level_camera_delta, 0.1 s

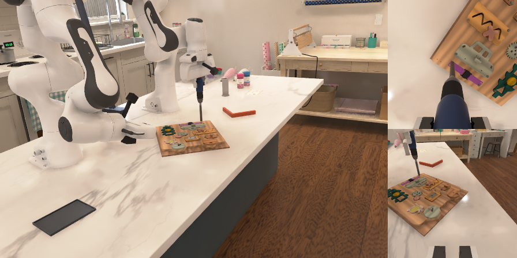R -184 382 1074, 66 27 70, 73 0 -68, 13. L 4 358 1544, 1 100 -1, -68 0 -74, 34. Camera 567, -2 35 94, 100 6 0

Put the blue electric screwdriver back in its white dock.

R500500500500500500500 L501481500500500500490
